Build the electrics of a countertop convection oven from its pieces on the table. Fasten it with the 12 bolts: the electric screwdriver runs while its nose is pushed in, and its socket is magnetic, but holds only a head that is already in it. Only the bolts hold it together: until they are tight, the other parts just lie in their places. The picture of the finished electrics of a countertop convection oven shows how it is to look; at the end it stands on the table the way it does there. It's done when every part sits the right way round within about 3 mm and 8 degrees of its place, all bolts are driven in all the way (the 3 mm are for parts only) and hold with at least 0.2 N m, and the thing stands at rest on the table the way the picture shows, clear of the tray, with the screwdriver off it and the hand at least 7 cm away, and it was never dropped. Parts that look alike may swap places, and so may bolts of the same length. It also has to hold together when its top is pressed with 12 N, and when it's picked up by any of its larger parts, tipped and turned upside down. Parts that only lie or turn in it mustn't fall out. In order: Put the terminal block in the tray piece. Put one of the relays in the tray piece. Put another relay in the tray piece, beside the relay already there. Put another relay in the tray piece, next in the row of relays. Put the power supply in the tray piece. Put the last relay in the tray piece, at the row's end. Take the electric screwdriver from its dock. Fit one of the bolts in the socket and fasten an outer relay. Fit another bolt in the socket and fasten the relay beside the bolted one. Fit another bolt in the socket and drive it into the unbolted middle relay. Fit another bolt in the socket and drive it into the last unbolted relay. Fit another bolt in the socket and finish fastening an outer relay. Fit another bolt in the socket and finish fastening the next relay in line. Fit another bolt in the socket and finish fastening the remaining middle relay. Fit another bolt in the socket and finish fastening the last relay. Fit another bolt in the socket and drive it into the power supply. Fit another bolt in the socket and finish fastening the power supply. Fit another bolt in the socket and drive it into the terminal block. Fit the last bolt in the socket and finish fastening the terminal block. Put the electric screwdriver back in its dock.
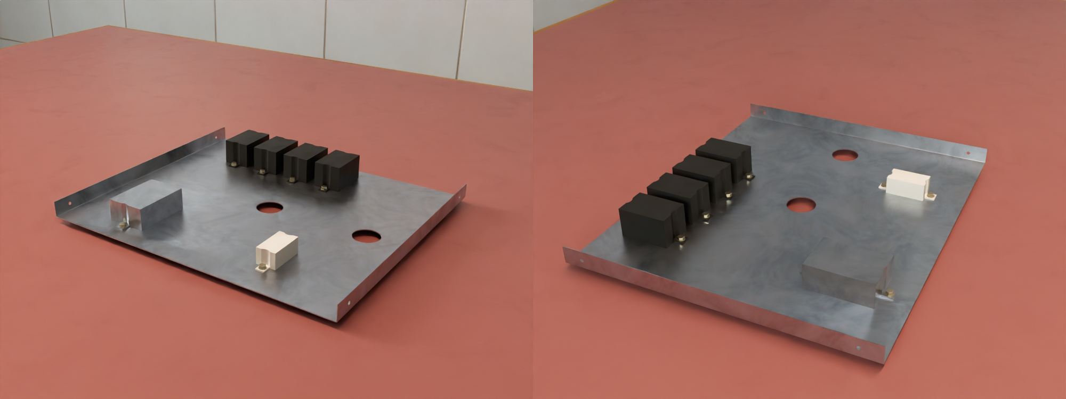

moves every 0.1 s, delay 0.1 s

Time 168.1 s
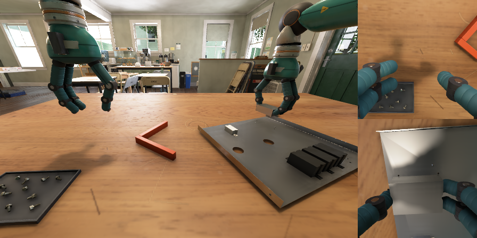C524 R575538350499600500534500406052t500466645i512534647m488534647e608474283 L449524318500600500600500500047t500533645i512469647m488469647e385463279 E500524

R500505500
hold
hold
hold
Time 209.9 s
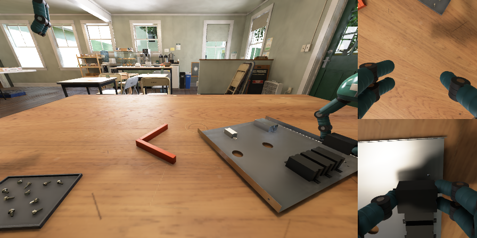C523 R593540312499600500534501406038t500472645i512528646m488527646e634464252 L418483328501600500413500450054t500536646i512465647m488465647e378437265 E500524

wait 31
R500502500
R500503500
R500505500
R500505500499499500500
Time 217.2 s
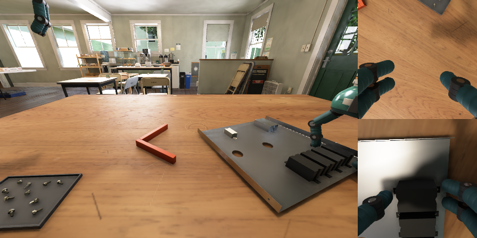C523 R593547312499600499536499407058t500462646i512537646m488537647e633468253 L418483328501600500413500450054t500536646i512465647m488465647e378437265 E500524

R499481501t500495500i500505500m500505500
R500479501t500494500i500506500m500506500
R500481500t500495500i500505500
R500487500t500495500i500505500m500505500
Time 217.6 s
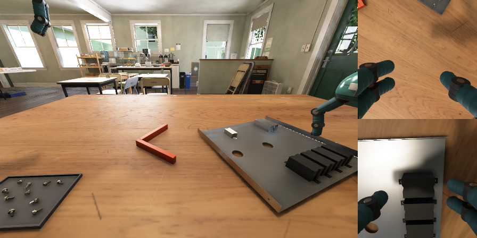C523 R592539312499600499536499407072t500455646i512544647m488544647e634465252 L418483328501600500413500450054t500536646i512465647m488465647e378437265 E500524

R500493500
R500497500
hold
hold
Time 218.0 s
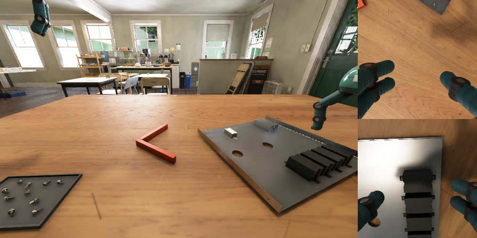C523 R592536312499600499536499407079t500451646i512547647m488548647e634463252 L418483328501600500413500450054t500536646i512465647m488465647e378437265 E500524

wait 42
B500502500
B499506500
B499510500
B499513500
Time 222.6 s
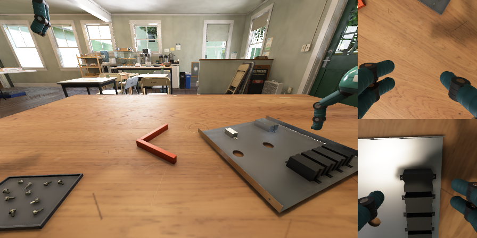C524 R592536312499600499536499407079t500451646i512547647m488548647e633463252 L417483328500600500413500450054t500536646i512465647m488465647e378437265 E500524

R500499500 B499516500
B498519500
B498522500
B498525500
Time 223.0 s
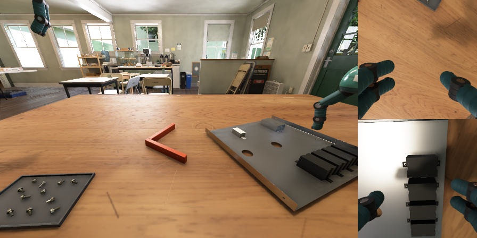C525 R596537308499600499535499407079t500451646i512547647m488548647e637463247 L422483324500600500413500451054t500536646i512465647m488465647e382438262 E500524

B498528500
B498530501
B497532501
B497533500
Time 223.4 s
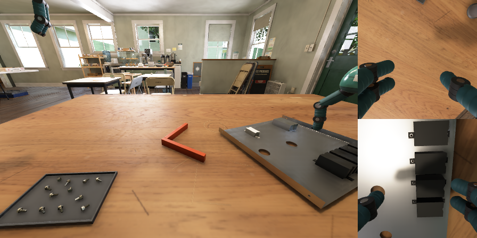C525 R590535315499600499536499407079t500451646i512547647m488548647e631462255 L415482330501600500413500450054t500536646i512465647m488465647e376436267 E500524

B497535500
B497537500
B497538500
B497538500
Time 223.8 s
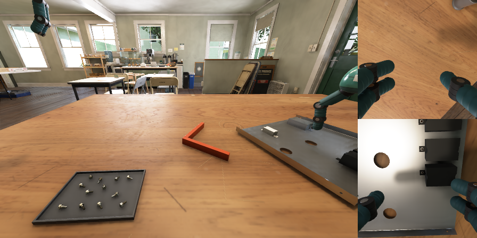C524 R591535312499600499536499407079t500451646i512547647m488548647e632462252 L416482329500600500413500451054t500536646i512465647m488465647e377436266 E500524

B496539500
B496539500
B497538501
B497538501
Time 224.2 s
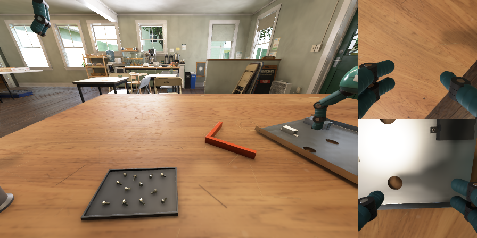C524 R591538313499600499536499407079t500451646i512547647m488548647e632466252 L416485329501600500413500451054t500536646i512465647m488465647e377440266 E500524

B497538500
B497537500
B497534500
B497533500
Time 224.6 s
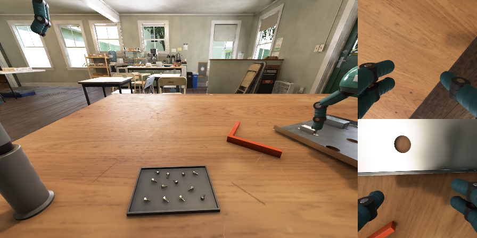C524 R589539309499600499536499407079t500451646i512547647m488548647e630466249 L414486326501600500413500451054t500536646i512465647m488465647e375441263 E500524

B497531500
B498529501
B498526501
B498524500
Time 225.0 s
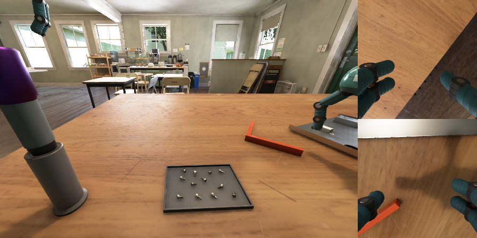C524 R591535311499600499535499406079t500451646i512547647m488548647e632462250 L417482328501600500413500451054t500536646i512465647m488465647e377437266 E500524

B498521500
B498518500
B499515500
B499511500
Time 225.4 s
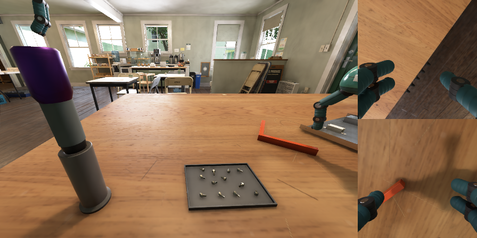C524 R595538314499600499536499407079t500451646i512547647m488548647e637465254 L421485330501600500413500450054t500536646i512465647m488465647e382440267 E500524

B499508500
B500504500
hold
hold
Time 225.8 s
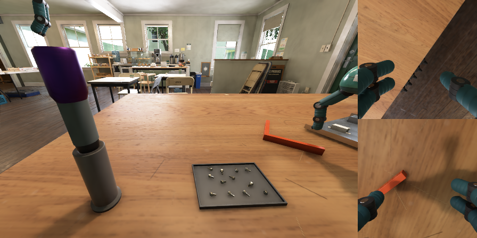C525 R594538313499600499535499406079t500451646i512547647m488548647e635465252 L419485329501600500413500451054t500536646i512465647m488465647e380439267 E500524

hold
hold
hold
hold
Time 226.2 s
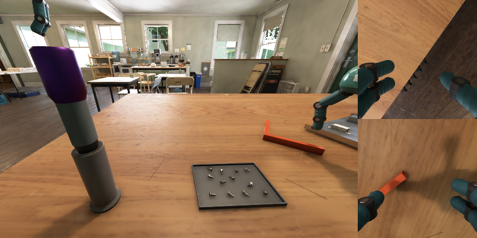C525 R594538313499600499535499407079t500451646i512547647m488548647e635465252 L419485329501600500413500451054t500536646i512465647m488465647e380439267 E500524

hold
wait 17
R496498499500499500500
R492494499500498500500t500501500m500499500
R483485498500496500500
